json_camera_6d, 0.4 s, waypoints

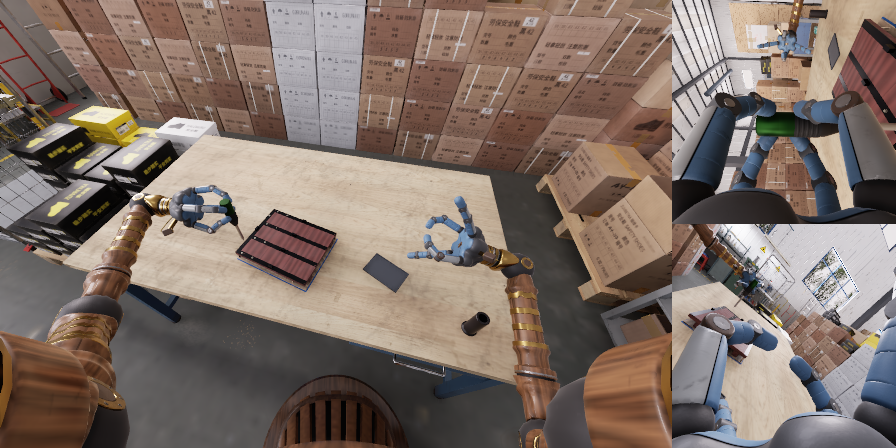R 270 19 734, -92 -38 7, 34 -72 60, 29, tips 0 -24 163, 146 0 157, 0 24 163, -146 0 157. L -361 -48 805, 100 5 -5, -5 100 6, 38, tips 0 31 176, 30 2 177, -1 -27 176, -28 -2 176. Base. Head 0 50. Camera 836, 0 -64 -77
{"right": {"position": [0.270, 0.019, 0.734], "rotation": [0.177, -0.580, -0.795, 0.345, -0.720, 0.602], "gripper": 0.029, "thumb": [0.000, -0.024, 0.163], "index": [0.146, 0.000, 0.157], "middle": [0.000, 0.024, 0.163], "ring": [-0.146, 0.000, 0.157]}, "left": {"position": [-0.361, -0.048, 0.805], "rotation": [-0.052, 0.056, -0.997, -0.049, 0.997, 0.059], "gripper": 0.038, "thumb": [0.000, 0.031, 0.176], "index": [0.030, 0.002, 0.177], "middle": [-0.001, -0.027, 0.176], "ring": [-0.028, -0.002, 0.176]}, "base": [0.000, 0.000, 0.000], "head": [0.001, 0.874]}

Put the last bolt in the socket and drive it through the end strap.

{"right": {"position": [0.271, 0.019, 0.734], "rotation": [0.179, -0.579, -0.796, 0.344, -0.721, 0.602], "gripper": 0.029, "thumb": [0.000, -0.024, 0.163], "index": [0.145, 0.000, 0.158], "middle": [0.000, 0.024, 0.163], "ring": [-0.146, 0.000, 0.158]}, "left": {"position": [-0.366, -0.033, 0.823], "rotation": [-0.052, 0.054, -0.997, -0.060, 0.997, 0.058], "gripper": 0.023, "thumb": [-0.003, 0.010, 0.166], "index": [0.000, -0.018, 0.158], "middle": [0.018, 0.004, 0.155], "ring": [0.001, 0.017, 0.158]}, "base": [0.000, 0.000, 0.000], "head": [-0.002, 0.875]}
